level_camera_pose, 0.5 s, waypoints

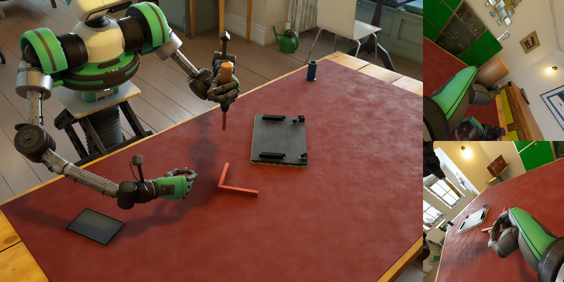R -75 861 1056, 32 25 91, 94 -2 -33, 0, tips 17 38 106, 19 51 108, 7 43 70, -10 40 62, -22 40 56. L -1 594 1063, -62 5 -78, -78 -7 62, 0, tips 15 -49 121, 23 -43 123, 5 -46 123, -9 -33 64, -21 -36 65. Base. Camera 1720, 0 58 82, 100 0 0
R481715514532525591594498467000t500500500i500500500m500500500r500500500l500500500 L500648516438505422422493562000t500500500i500500500m500500500r500500500l500500500 B500500500

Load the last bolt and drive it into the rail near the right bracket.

R496714522544500590590507456000t500502499i500499499 L485639513422500438438499578000t494487493i495511494m500512492r500496497l500497493
